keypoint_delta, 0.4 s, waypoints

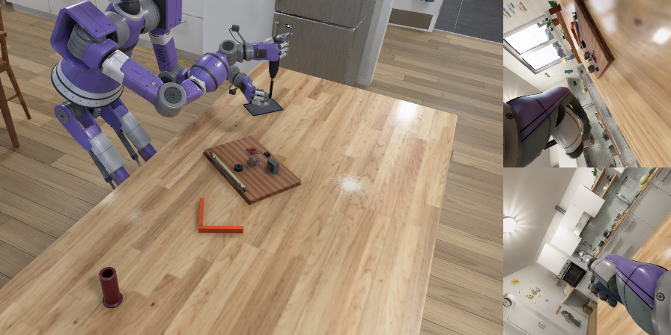R 175 608 1537, 70 -7 71, 71 -4 -70, 0, tips 66 95 80, 21 38 78, 5 36 76, -11 34 74. L 142 834 1490, 97 19 -12, 12 2 99, 0, tips 18 -39 106, 19 -51 108, 7 -45 63, -11 -43 56. Base. Camera 1717, 5 62 79, 100 -8 0

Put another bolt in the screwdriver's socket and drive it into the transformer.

R500499500500501500500501500t498500500i500501493m501502493r500501495 L503497501499499497499499497t501496498i501503498m500500500r500500500 B500500500
